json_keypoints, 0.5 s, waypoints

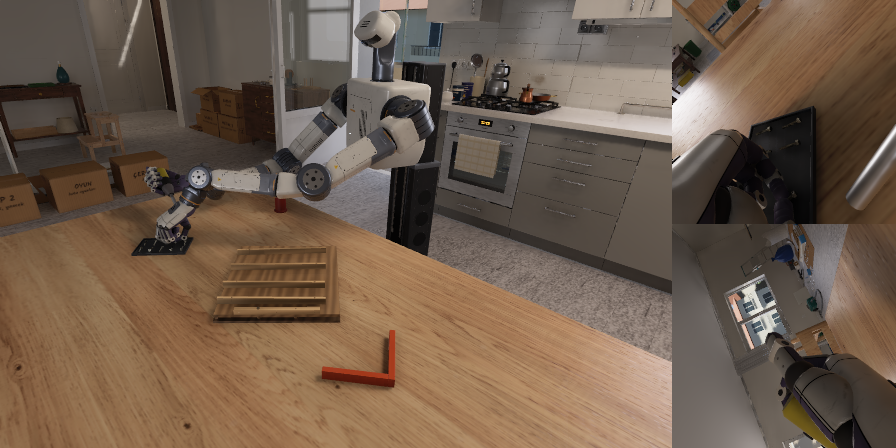R 795 -151 186, 58 31 75, 81 -32 -49, 0, tips 68 94 79, 24 54 92, 5 47 87, -11 43 82, -29 47 77. L 763 51 0, 0 0 -100, -99 -13 0, 0, tips 18 -40 106, 19 -54 107, 7 -44 66, -10 -42 59, -22 -40 54. Base. Camera 755 1186 564, -38 -82 -43, -91 41 1
{"right": {"points": [726.0, -189.1, 95.2, 787.1, -148.3, 190.6, 803.4, -154.7, 180.8], "thumb": [68.3, 93.7, 79.0], "index": [23.5, 53.9, 91.5], "middle": [5.0, 46.7, 86.6], "ring": [-11.3, 43.0, 81.9], "little": [-28.8, 47.3, 76.9]}, "left": {"points": [762.9, 51.2, 119.8, 753.5, 50.1, -0.3, 773.3, 52.7, -0.2], "thumb": [17.6, -40.5, 105.7], "index": [19.0, -53.6, 107.1], "middle": [6.6, -43.9, 66.2], "ring": [-9.8, -41.7, 59.1], "little": [-21.8, -40.1, 53.9]}, "base": [0.0, 0.0, 0.000]}

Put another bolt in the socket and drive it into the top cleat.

{"right": {"points": [725.8, -188.7, 96.5, 787.2, -148.1, 191.7, 803.4, -154.5, 181.9], "thumb": [65.2, 94.7, 80.8], "index": [21.6, 52.0, 86.5], "middle": [5.0, 46.0, 79.9], "ring": [-11.4, 43.2, 76.5], "little": [-28.8, 46.6, 74.9]}, "left": {"points": [760.2, 69.6, 130.4, 736.7, 36.8, 16.9, 756.9, 39.4, 13.9], "thumb": [18.7, -45.6, 102.7], "index": [20.0, -48.6, 104.2], "middle": [6.6, -44.9, 64.2], "ring": [-9.8, -42.7, 57.0], "little": [-21.7, -41.3, 51.6]}, "base": [-0.1, 0.2, 0.001]}
